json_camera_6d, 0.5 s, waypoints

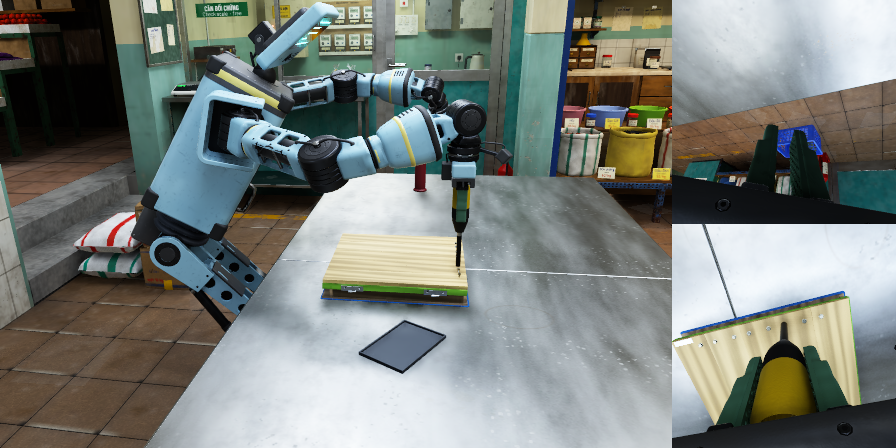R 274 -24 1207, 3 94 33, -18 33 -92, 37. L 413 -319 2005, 40 67 63, -69 -23 68, 13. Base. Camera 563, -3 -94 -34
{"right": {"position": [0.274, -0.024, 1.207], "rotation": [0.982, 0.036, -0.183, -0.184, 0.333, -0.925], "gripper": 0.037}, "left": {"position": [0.413, -0.319, 2.005], "rotation": [-0.599, 0.708, -0.374, -0.695, -0.227, 0.682], "gripper": 0.013}, "base": [0.000, 0.000, 0.000]}

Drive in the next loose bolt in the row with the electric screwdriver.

{"right": {"position": [0.273, -0.038, 1.197], "rotation": [0.983, 0.039, -0.182, -0.184, 0.334, -0.924], "gripper": 0.000}, "left": {"position": [0.413, -0.318, 2.005], "rotation": [-0.599, 0.708, -0.374, -0.695, -0.228, 0.682], "gripper": 0.013}, "base": [0.000, 0.000, 0.000]}
